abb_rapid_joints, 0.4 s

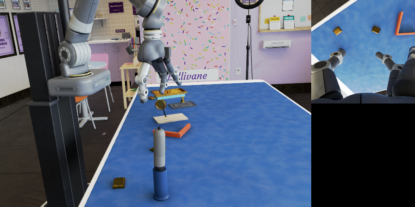R joints 16 25 -21 96 -11 72 -132, 518 -298 267, -3 0 -100, 31 95 -1, 88, tips 0 -64 176, 30 125 157, 0 48 177, -30 122 159. Torso joints 746. Base. Camera 780 -1210 504, -26 92 -28, 96 26 -6
MoveAbsJ [16.3,25.3,-20.8,96.4,-11.3,72.1,-131.9], vmax, fine, tool0;
g_MoveTo 88.0;
Set_thumb [0.0,-63.5,176.1];
Set_index [30.3,124.6,156.7];
Set_middle [0.0,47.8,177.1];
Set_ring [-30.3,122.1,159.4];
Set_torso [746.1];
Set_base [0.0,0.0,0.0];

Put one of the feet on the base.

MoveAbsJ [9.6,17.3,-18.8,109.1,-12.3,66.0,-124.1], vmax, fine, tool0;
g_MoveTo 60.2;
Set_thumb [0.0,-49.0,176.1];
Set_index [30.3,124.4,157.0];
Set_middle [0.0,34.8,161.4];
Set_ring [-30.3,125.3,156.3];
